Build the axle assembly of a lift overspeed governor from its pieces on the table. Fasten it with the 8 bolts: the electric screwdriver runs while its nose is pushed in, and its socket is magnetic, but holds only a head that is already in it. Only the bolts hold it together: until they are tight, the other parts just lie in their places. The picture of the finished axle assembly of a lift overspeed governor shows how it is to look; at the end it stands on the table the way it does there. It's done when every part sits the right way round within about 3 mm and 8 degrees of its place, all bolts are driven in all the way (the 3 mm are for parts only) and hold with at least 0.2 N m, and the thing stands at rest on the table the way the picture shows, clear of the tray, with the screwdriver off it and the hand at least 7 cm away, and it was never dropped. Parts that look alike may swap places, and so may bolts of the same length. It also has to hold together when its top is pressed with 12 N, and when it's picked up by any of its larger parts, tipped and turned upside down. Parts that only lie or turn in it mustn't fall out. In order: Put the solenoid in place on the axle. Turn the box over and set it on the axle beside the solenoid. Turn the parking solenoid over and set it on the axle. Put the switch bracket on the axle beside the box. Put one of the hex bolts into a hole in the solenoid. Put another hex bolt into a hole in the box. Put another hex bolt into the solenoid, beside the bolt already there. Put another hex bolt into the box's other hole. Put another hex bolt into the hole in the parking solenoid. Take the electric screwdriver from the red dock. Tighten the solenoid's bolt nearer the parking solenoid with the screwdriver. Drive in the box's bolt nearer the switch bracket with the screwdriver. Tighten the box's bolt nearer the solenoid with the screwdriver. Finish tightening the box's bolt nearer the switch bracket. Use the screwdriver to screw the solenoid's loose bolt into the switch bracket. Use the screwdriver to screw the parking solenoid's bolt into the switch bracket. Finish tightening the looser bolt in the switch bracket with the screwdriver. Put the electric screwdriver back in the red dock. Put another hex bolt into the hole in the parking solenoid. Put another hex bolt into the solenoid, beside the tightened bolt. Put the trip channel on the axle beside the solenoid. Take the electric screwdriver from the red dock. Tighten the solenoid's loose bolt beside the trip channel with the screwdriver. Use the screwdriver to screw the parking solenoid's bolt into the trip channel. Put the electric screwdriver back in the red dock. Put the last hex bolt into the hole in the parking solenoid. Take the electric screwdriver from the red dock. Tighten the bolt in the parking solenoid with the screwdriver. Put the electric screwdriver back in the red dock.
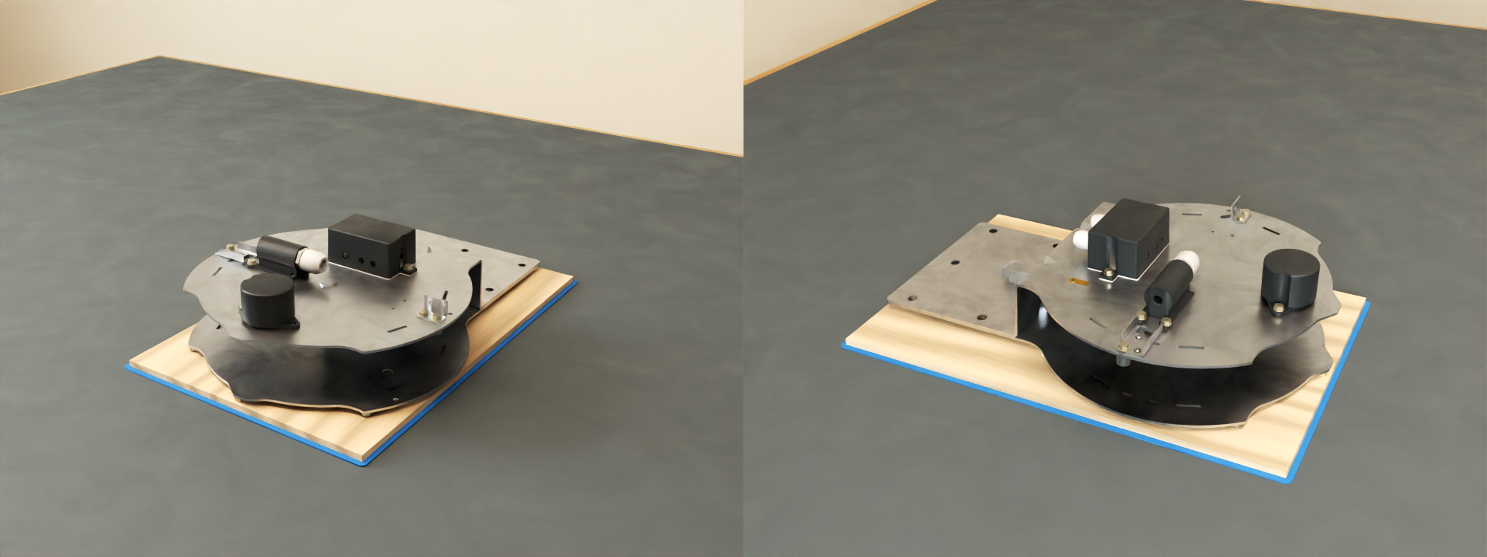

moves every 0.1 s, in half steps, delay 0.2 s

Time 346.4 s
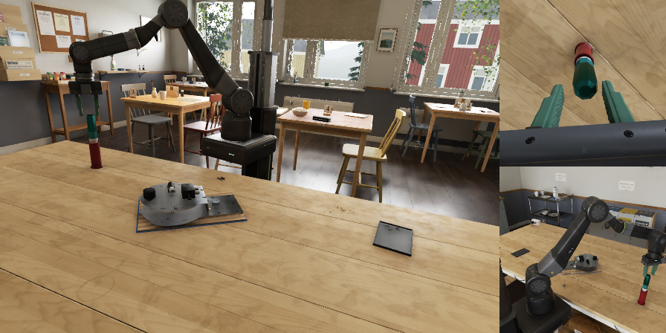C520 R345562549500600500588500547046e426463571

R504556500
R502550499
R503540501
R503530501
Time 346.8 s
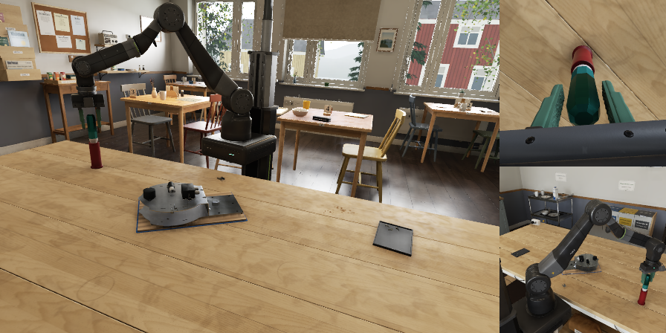C520 R346575549500600500588499547046e423467569

R503518501
R503508501
R503502501
hold
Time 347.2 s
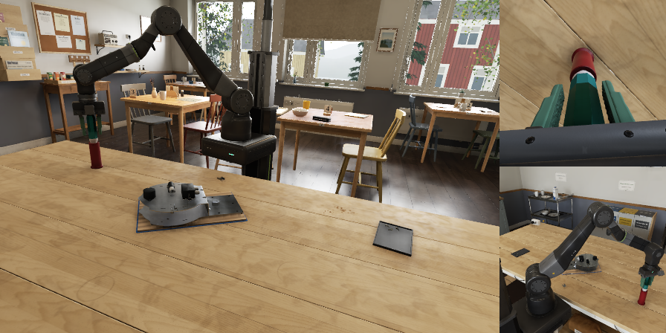C520 R346581549500600500588499547046e420470568

R503500501498500501460
R503500501498500501460
R503500501500500500460
R503500501500500500460
R500500500501500502490
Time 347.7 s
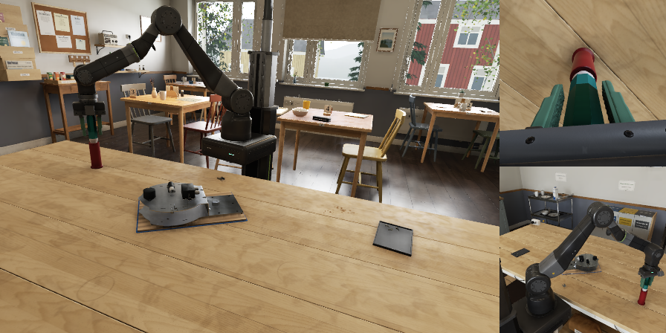C520 R346581549500600500588500547043e420470568

R500500500501500502490
R500500500500500500490
hold
hold
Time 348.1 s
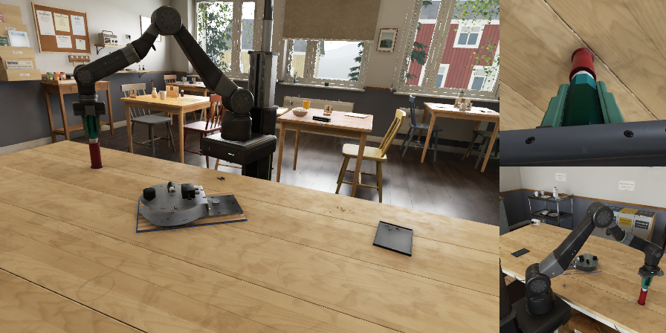C520 R346581549500600500588500547031e420470568

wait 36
R500498500
R500492500
R500484500
R500470500
R503458501
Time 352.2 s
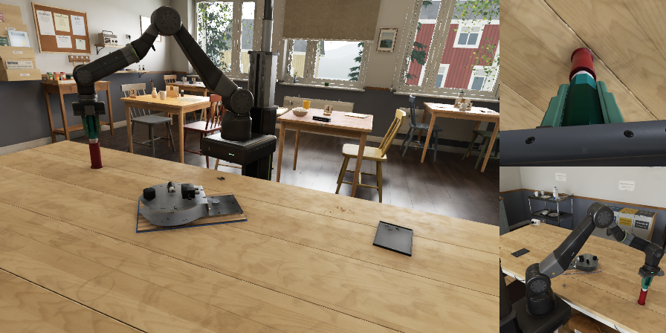C520 R346581549501600500588499547031e420470568

R503450501
R503450501
R503450501
R503450501
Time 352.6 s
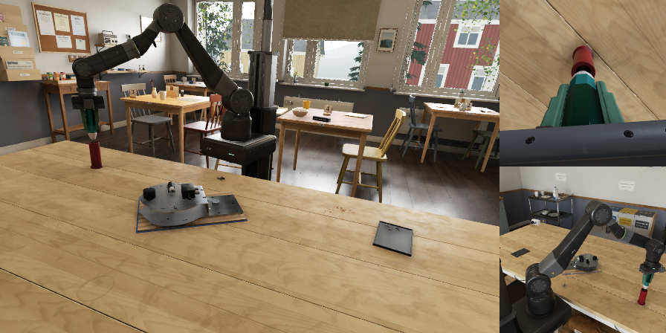C520 R346574549500600500588500547031e423467569

R503450501
R503450501
R503450501
R504452500
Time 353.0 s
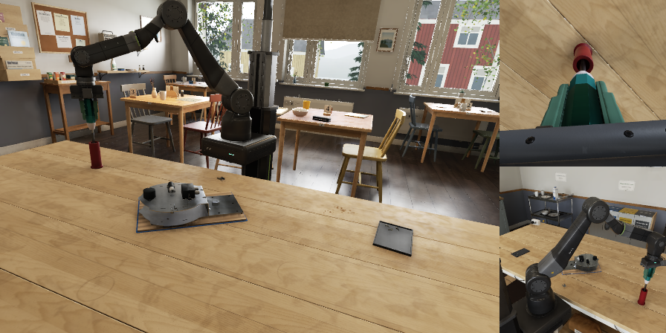C520 R346564549500600500588500547031e426464571

R510454497
R518462488500498500500
R534472474500492500500
R552482462501484502500
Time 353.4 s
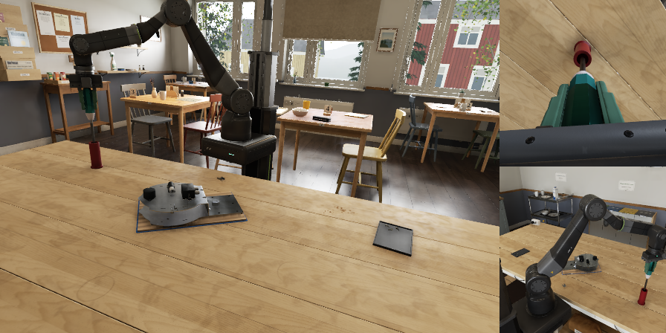C520 R346554549500600500588500547031e429461572

R571492447501480502500
R581500439500478500500
R585504439500476500500
R585504439500476500500
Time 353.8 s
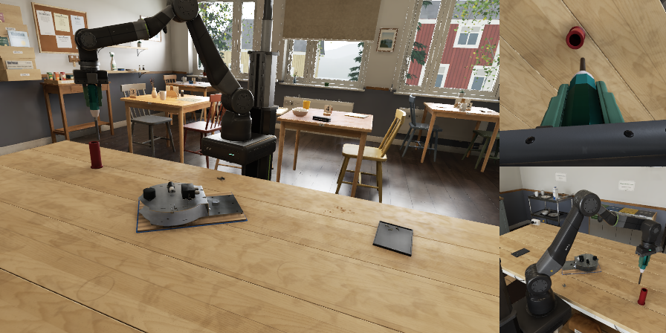C520 R356551541499600501583500556031e437456571

R586504437499476498500
R585506435499478498500
R585504435500478500500
R588504436500476500500
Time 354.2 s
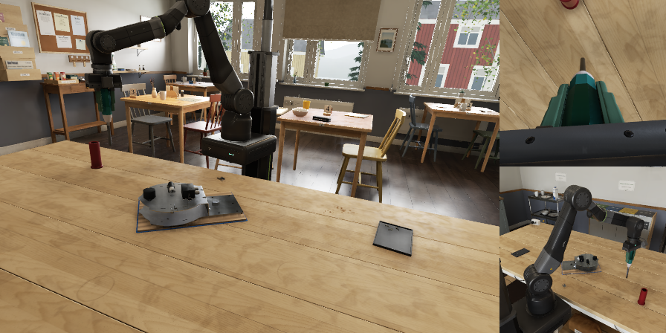C520 R374552527500600501572500570031e447452567

R586504436500476500500
R585504435500478500500
R585506435500478500500
R585506435500476500500
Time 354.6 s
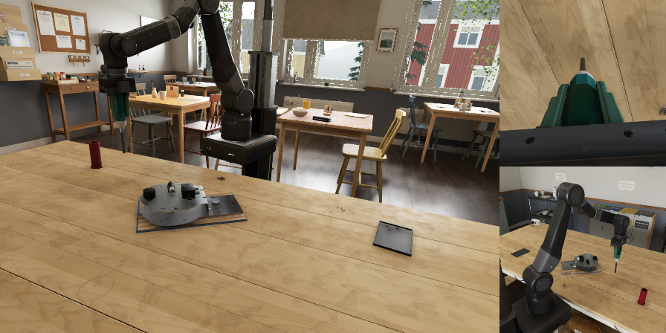C520 R392554513499600501558500581031e457450563

R586506436499476498500
R586506436499476498500
R586506436500476500500
R586506436500476500500
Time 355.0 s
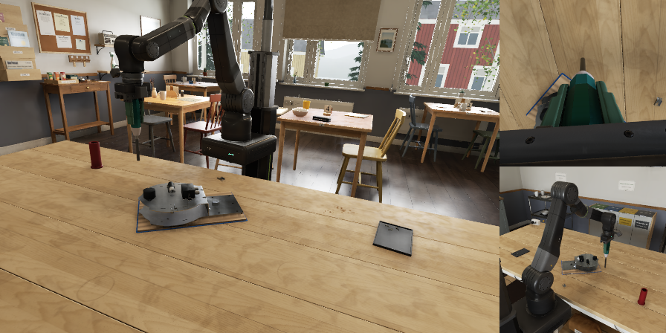C520 R411556499499600501544499590031e464450558

R584504437500476500500
R576504442500478500500
R564504451497480499500
R549504464497484499500
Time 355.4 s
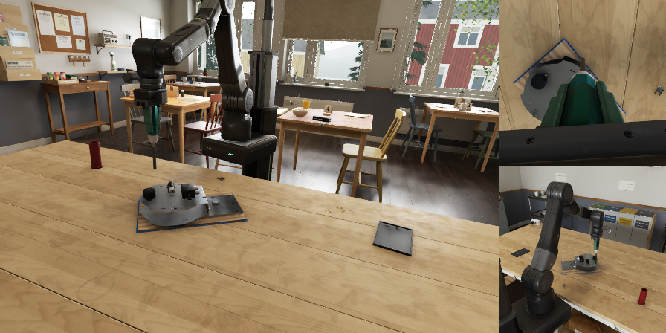C520 R429558484499600502526499596031e472451552

R531502478
R517500489
R507498496
hold
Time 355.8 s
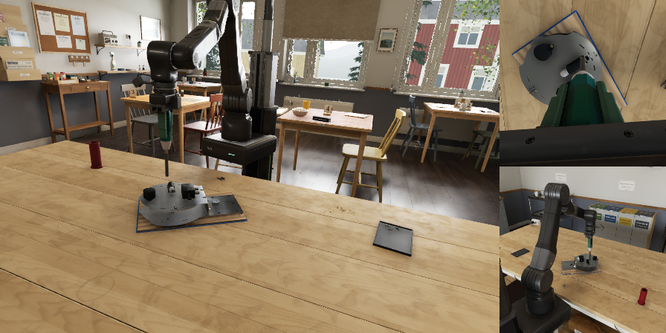C520 R440559476499600501516500599031e476453547

hold
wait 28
R499498503
R497502504
R496508505
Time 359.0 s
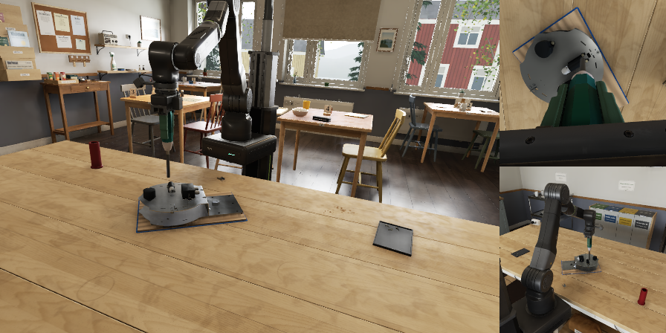C520 R441560475499600501516500599031e476453547

R496514505
R497520504
R499520503
R501516502
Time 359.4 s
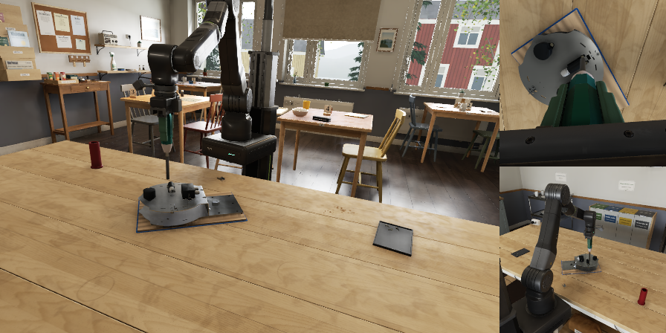C520 R440562475499600501516500599031e476454546

R501510502
R501506502
R501504502
R501502502
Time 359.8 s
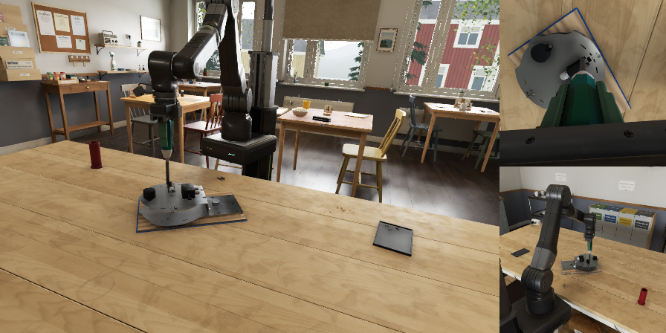C520 R440566475499600501516500599031e475455544

R501504502
R501506502
R501506502
R501506502
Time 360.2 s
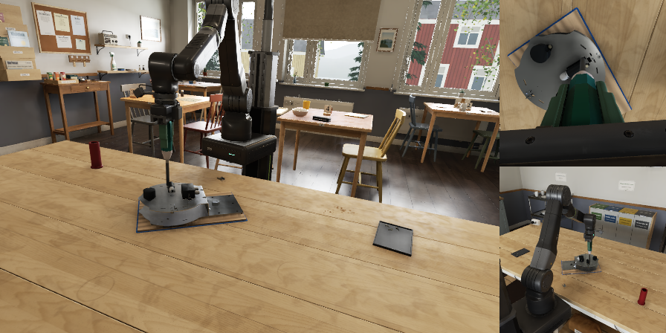C520 R440567475499600501516500599031e475456543

hold
R499500503
R501498502
R501498502
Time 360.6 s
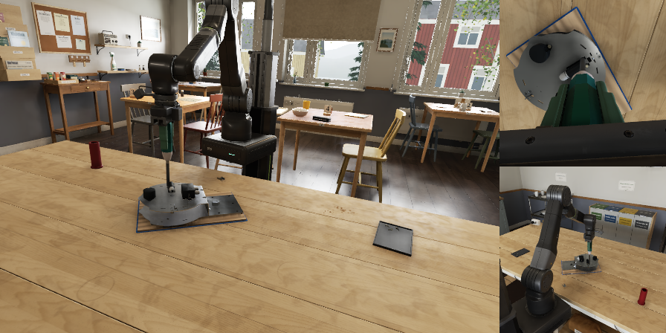C520 R440568475499600501516499599031e475456543

hold
hold
R499498503
hold
hold
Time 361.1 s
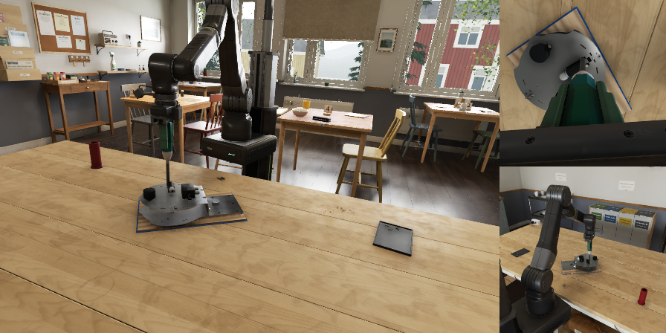C520 R441567475499600501516499599031e475456543

hold
hold
hold
hold
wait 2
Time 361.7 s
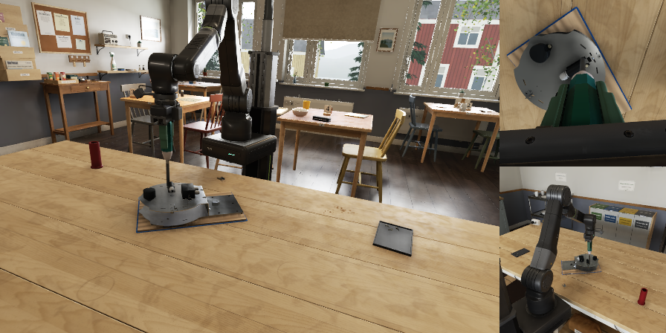C520 R440567475499600501516499599031e475456543

hold
hold
hold
hold
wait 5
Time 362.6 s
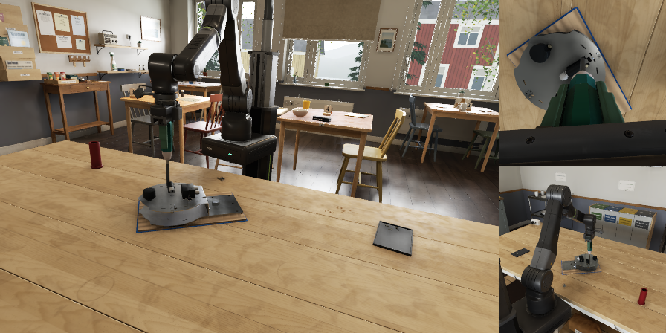C520 R440567475499600501516499599031e475456543

hold
hold
hold
hold
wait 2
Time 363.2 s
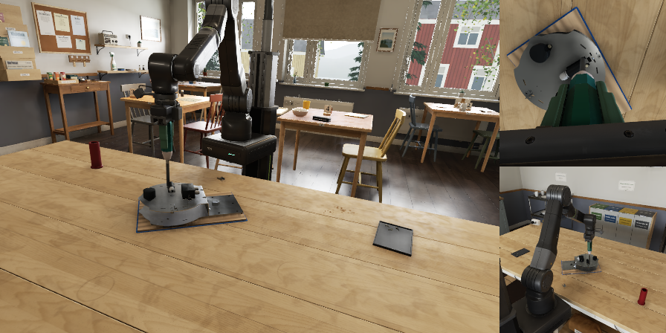C520 R440567475499600501516499599031e475456543

hold
R501500502
hold
R501502502
R501504502
R501506502
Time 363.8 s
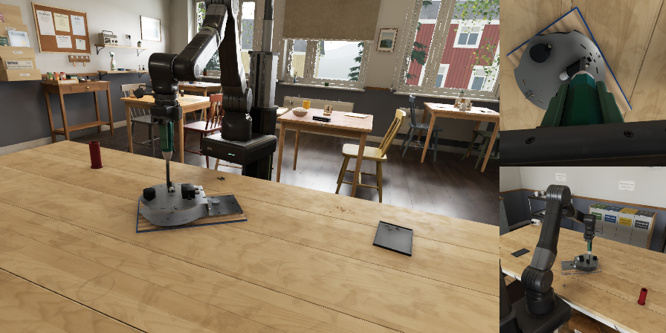C520 R441567475499600501516500599031e475456543

R501506502
R501506502
R499506503
hold
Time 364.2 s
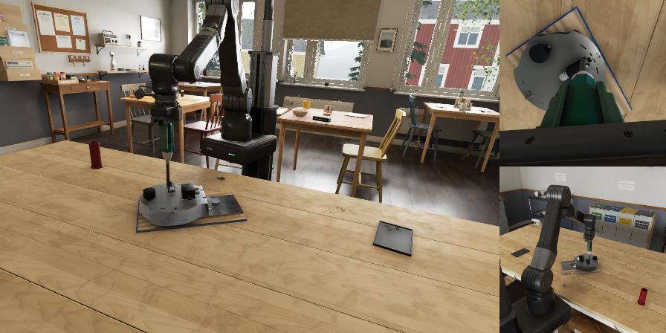C520 R441568475499600501516499599031e475456543

hold
hold
hold
R501506502
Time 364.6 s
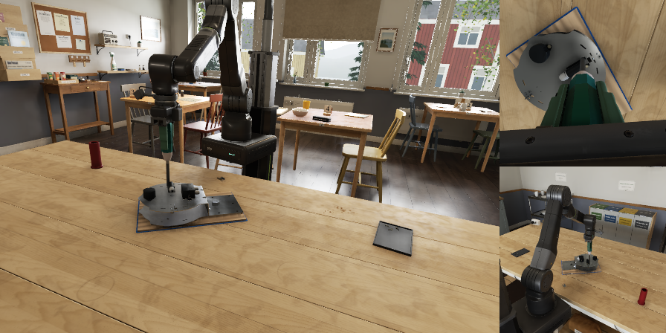C520 R440568475499600501516500599031e475456543

hold
hold
hold
hold
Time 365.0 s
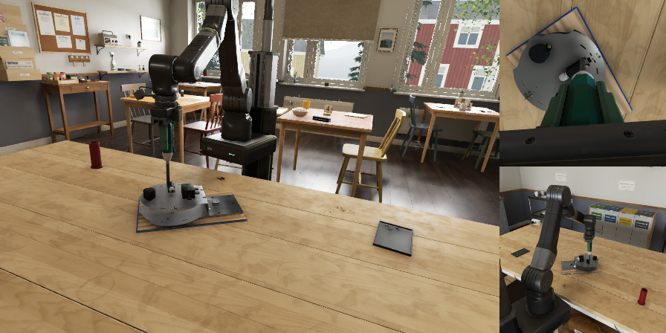C520 R441568475499600501516500599031e475456543

hold
hold
R499506503
hold
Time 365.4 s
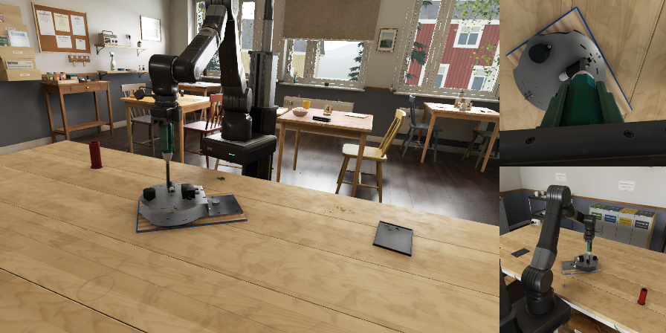C520 R441568475499600501516500599031e475456543

hold
hold
hold
hold
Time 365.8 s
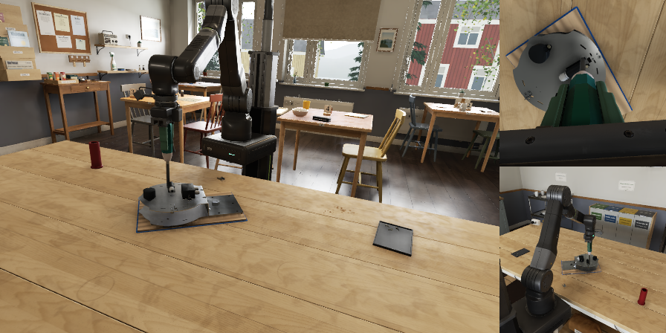C520 R440568475499600500516500599031e475456543

hold
hold
hold
hold
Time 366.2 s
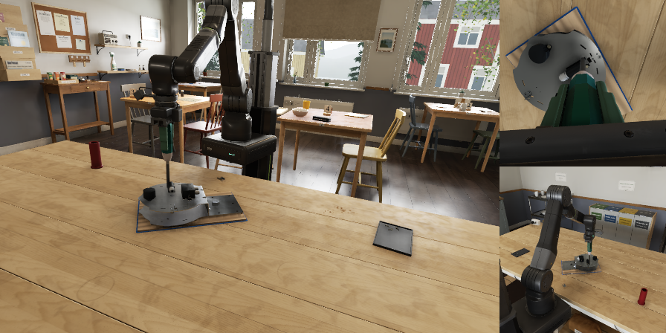C520 R440568475499600500516500599031e475456543

R501506502
hold
hold
hold
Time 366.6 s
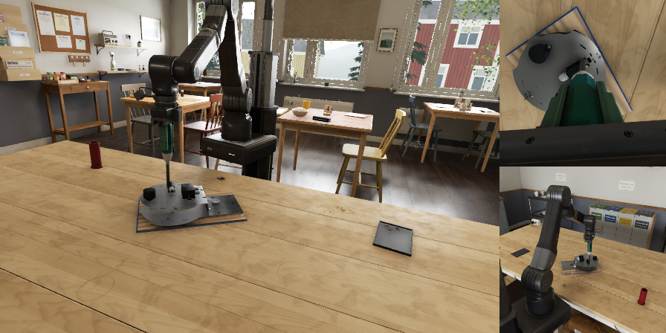C520 R441569475499600501516500599031e475456543

hold
hold
hold
hold
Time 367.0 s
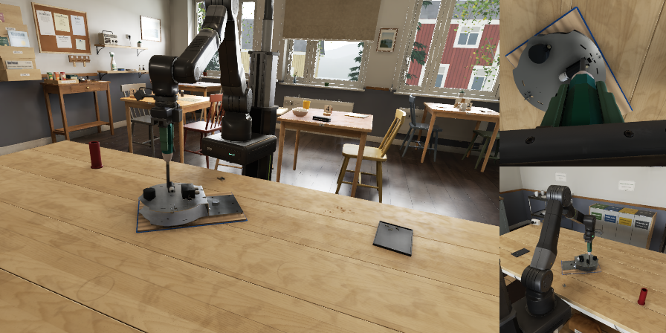C520 R441569475499600501516500599031e475456543

hold
hold
hold
hold
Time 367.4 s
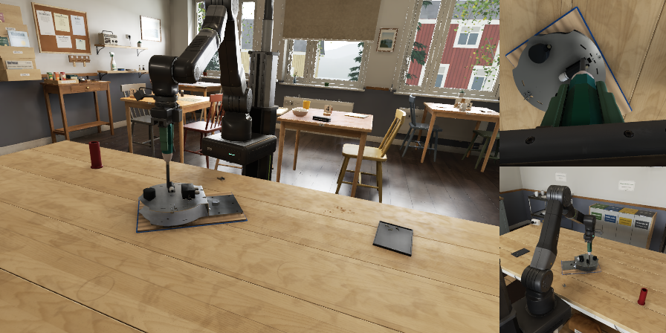C520 R441569475499600501515500599031e475456543

hold
R499506503
hold
hold
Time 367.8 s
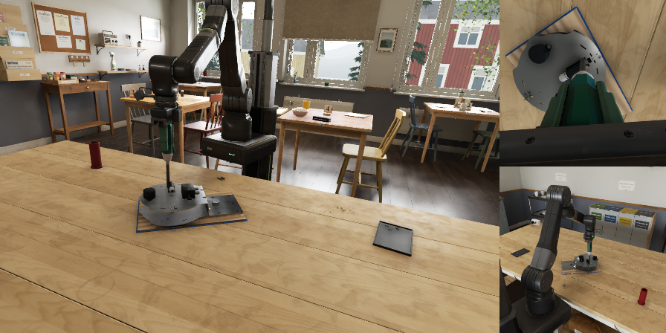C520 R441569475499600501516500599031e475456543

hold
hold
hold
hold
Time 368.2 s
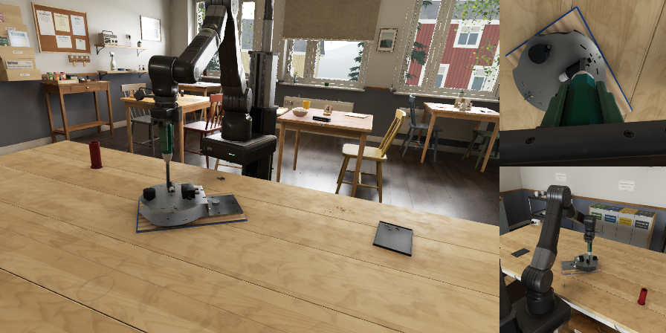C520 R440569475499600500516500599031e475456543

hold
hold
hold
hold
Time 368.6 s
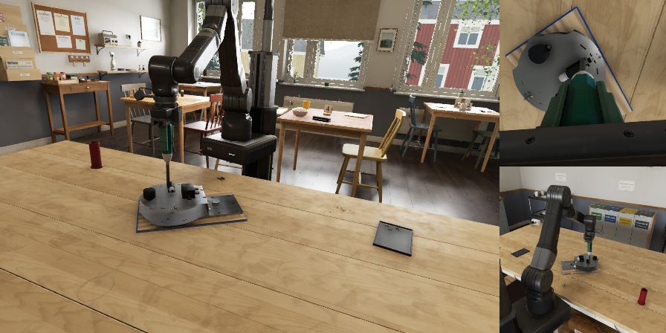C520 R440569475499600500516500599031e475456543

hold
hold
hold
hold
hold
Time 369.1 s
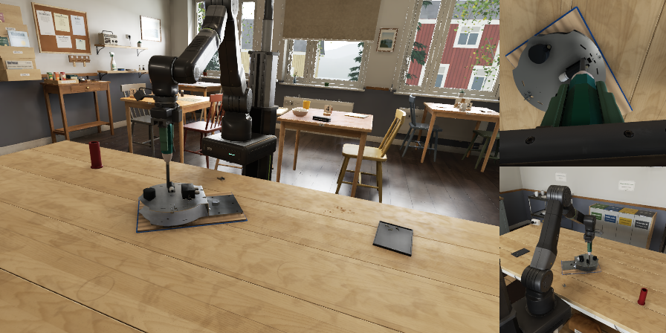C520 R440569475499600500516500599031e475456543

hold
hold
hold
hold
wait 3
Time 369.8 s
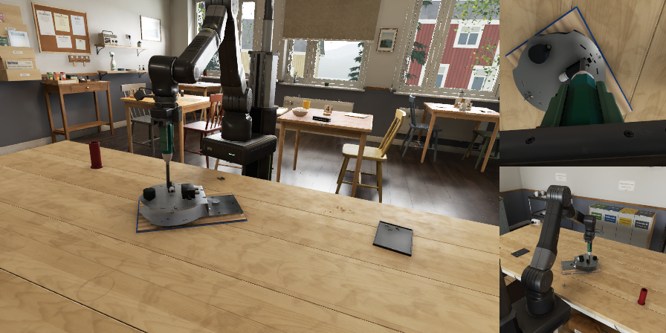C520 R440569475499600500516500599031e475456543

hold
hold
hold
hold
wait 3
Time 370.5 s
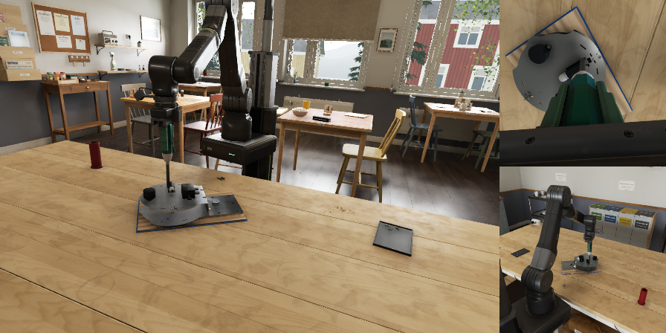C520 R440569475499600500516500599031e475456543

hold
hold
hold
hold
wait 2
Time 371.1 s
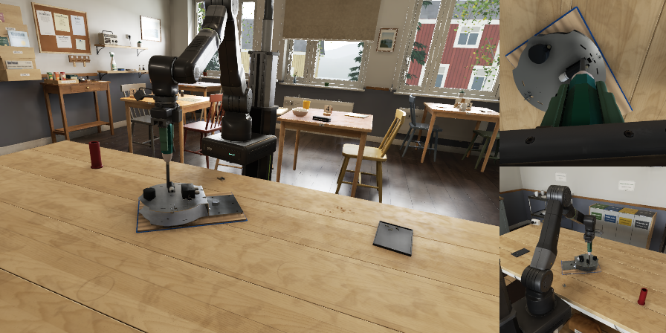C520 R440569475499600500516500599031e475456543

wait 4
R501502502
R501498502
R504488503
R509476500
R525462495
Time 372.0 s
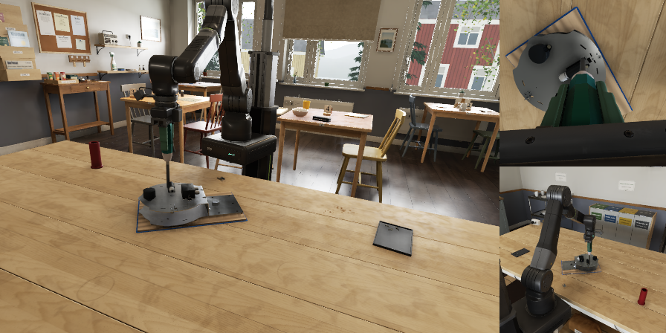C520 R441568475499600501516500599031e475456543

R544452489
R558458481
R561470482
R552484487
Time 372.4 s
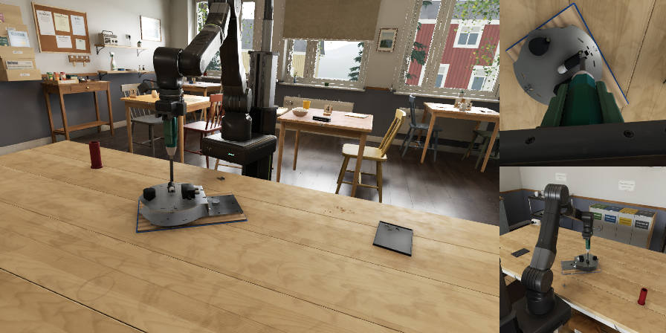C520 R445562474498600502516498599031e478454545

R536496491
R520500496
hold
hold
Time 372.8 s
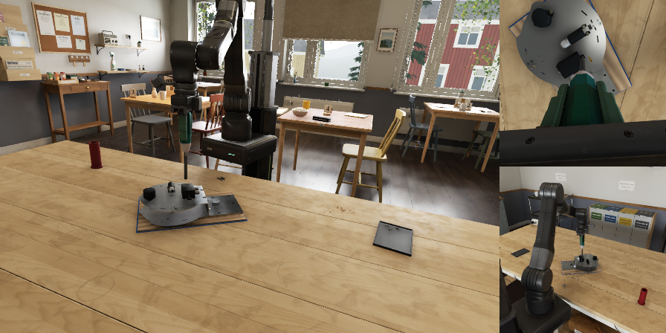C520 R457559471498600501516500599031e483453546

hold
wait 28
R499498503
R499502503
R497508504
